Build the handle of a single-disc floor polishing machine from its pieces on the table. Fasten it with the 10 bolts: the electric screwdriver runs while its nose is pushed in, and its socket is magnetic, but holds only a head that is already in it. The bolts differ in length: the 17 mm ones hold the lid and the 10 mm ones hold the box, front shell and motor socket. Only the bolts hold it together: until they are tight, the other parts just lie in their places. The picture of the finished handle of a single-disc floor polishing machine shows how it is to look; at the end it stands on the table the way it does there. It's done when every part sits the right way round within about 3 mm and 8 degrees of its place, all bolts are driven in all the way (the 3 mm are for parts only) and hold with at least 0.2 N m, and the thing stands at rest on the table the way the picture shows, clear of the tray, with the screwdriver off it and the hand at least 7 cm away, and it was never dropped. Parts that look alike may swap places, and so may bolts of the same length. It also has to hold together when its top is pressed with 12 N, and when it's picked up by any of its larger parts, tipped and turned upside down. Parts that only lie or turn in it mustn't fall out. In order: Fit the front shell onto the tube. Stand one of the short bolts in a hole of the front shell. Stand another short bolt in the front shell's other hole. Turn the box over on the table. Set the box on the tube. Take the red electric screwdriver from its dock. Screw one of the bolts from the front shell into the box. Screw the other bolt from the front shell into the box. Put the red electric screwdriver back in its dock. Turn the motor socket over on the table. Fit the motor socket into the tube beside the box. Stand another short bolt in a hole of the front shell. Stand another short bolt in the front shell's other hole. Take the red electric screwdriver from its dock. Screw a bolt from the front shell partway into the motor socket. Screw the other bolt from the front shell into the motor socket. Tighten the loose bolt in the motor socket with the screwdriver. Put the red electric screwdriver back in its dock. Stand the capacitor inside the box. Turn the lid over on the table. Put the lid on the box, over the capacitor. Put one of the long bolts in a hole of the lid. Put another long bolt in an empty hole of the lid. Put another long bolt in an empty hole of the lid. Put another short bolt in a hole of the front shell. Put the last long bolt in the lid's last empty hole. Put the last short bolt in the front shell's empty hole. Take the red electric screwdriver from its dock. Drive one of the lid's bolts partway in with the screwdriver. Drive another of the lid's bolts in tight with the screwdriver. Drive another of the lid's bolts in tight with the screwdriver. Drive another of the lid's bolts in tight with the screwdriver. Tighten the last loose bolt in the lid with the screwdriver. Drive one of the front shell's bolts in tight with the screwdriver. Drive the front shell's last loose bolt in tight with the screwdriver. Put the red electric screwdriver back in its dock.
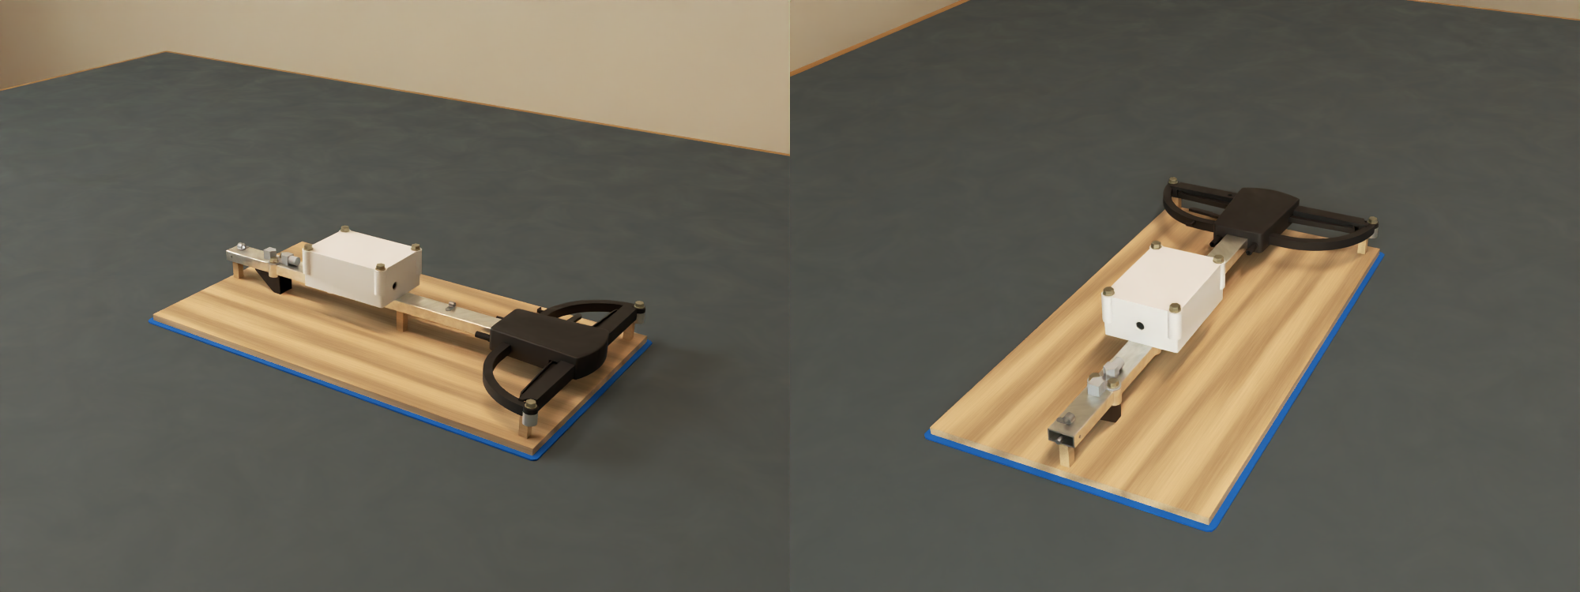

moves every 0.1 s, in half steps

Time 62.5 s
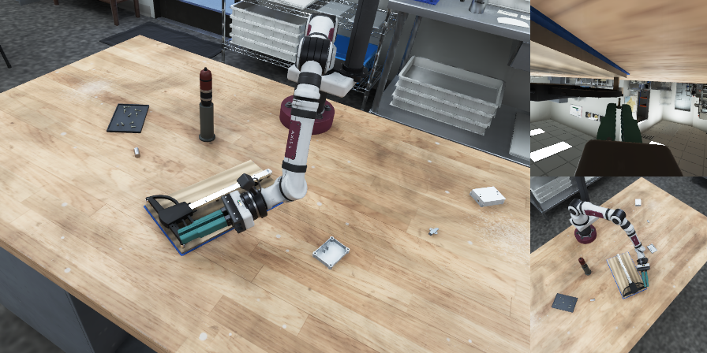C541 R469662380410525463538498407006

R499506498
R500506500
hold
hold
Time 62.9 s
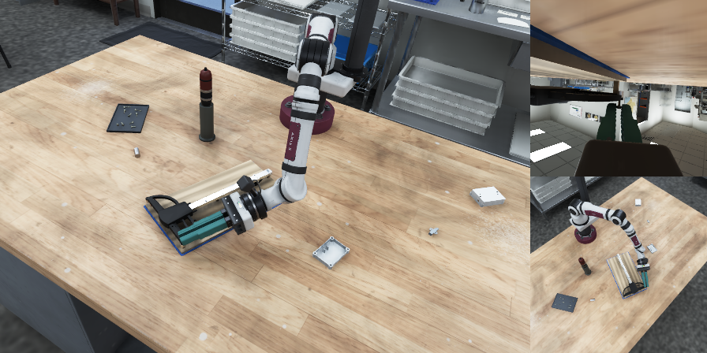C541 R469663380410525463538498407006

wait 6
R500502500
R500504500
R500506500
hold
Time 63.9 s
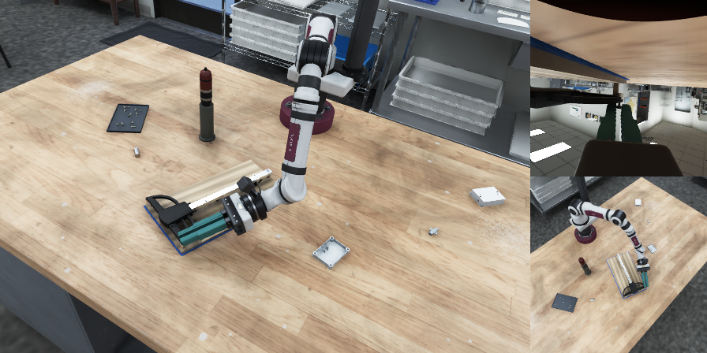C541 R469664380410525463538498407006

hold
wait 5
R500500500500500500509
hold
hold
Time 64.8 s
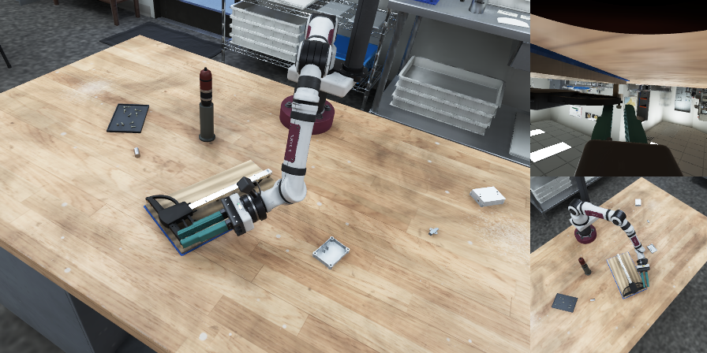C541 R469664380410525463538498407015

hold
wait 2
R500496500
R500490500
R500486500
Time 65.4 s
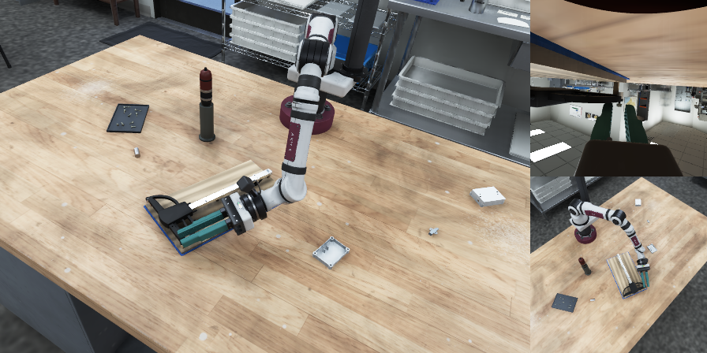C541 R469663380410525463538498407015

R500484500
R500482500500500500495
R500478500
R498474501499502498500
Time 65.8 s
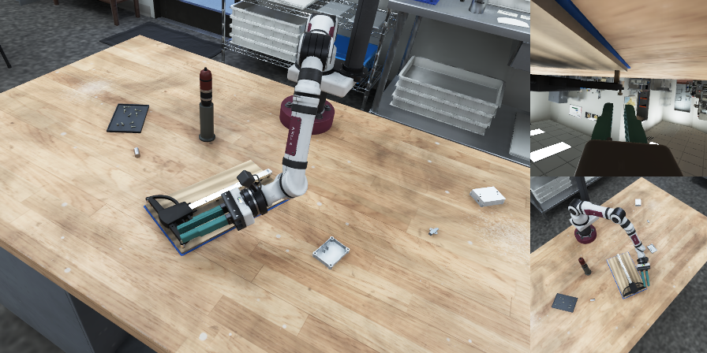C541 R469659380411525463538498407010

R489476518502516493500
R478484543504534486500
R468492569506552479500
R459500589505566471500
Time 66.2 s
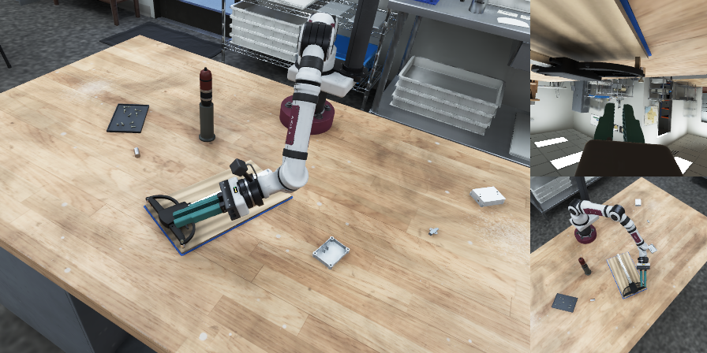C541 R465656388407534483517498401010

R456506598502572466500
R458508604497576465500
R456510606493578464500
R456512606489578466500
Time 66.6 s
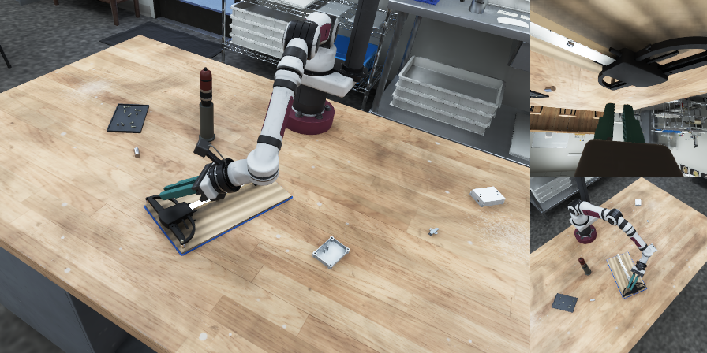C541 R454657409422556528465498406010

R456514606483576468500
R458512606480576471500
R458510604478576476500
R458510604474576479500
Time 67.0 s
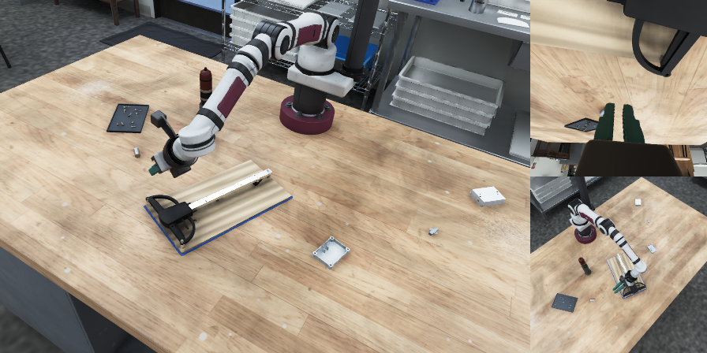C541 R444660432459575552421500439010

R455510603471576482500
R455508603469576487500
R455508603468576491500
R455508601467574496500
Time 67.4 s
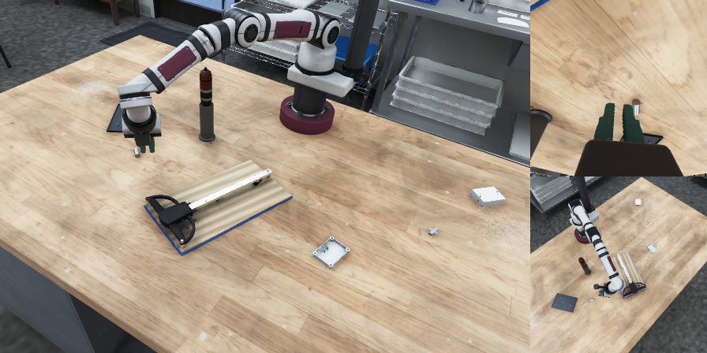C541 R435662455496589545401501489010

R453508601467574502500
R455508603466574507500
R455508603468574510500
R455508601471574514500
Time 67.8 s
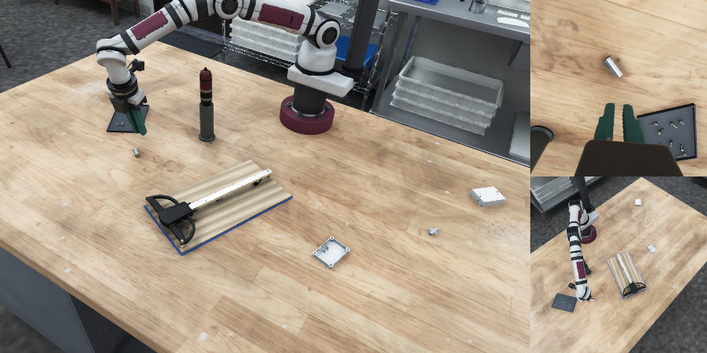C541 R426665477511598519409502542010

R455508596474570517500
R459508589477564520500
R466512572483552518500
R476518556490538514500
